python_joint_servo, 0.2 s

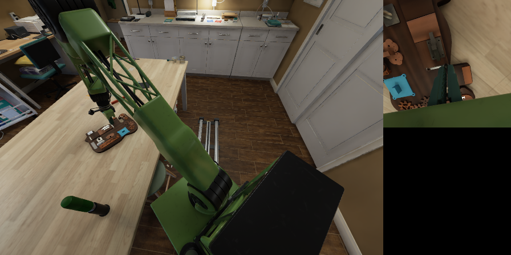R joints -11 44 108 20 28 -103, 816 188 14, -1 16 -99, 99 11 1, 6. Torso joints 555. Base. Camera -2 145 710, 48 -41 -78, -65 -76 0
arm.servo_j([-0.193, 0.773, 1.878, 0.348, 0.497, -1.791])
arm.gripper.move(0.006)
torso.move(0.555)
base.move(0.000, 0.000, 0.000)

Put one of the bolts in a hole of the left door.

arm.servo_j([-0.193, 0.776, 1.878, 0.350, 0.494, -1.793])
arm.gripper.move(0.000)
